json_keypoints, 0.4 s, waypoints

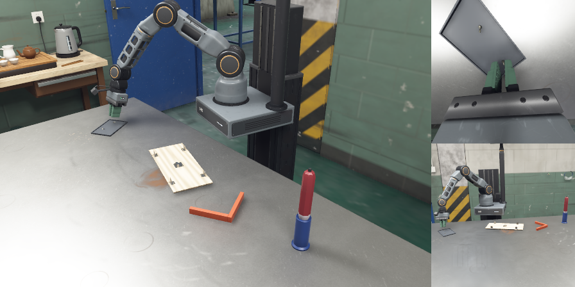R 508 -269 805, 29 7 -95, 22 -98 -1, 11. Base. Camera 825 1337 1477, -40 -79 -47, -89 46 -2
{"arm": {"points": [472.9, -277.0, 919.5, 504.3, -253.6, 805.0, 511.0, -283.7, 804.9]}, "base": [0.0, 0.0, 0.000]}

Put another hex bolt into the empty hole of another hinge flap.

{"arm": {"points": [477.5, -277.2, 925.8, 493.2, -252.2, 807.7, 502.2, -292.4, 807.5]}}
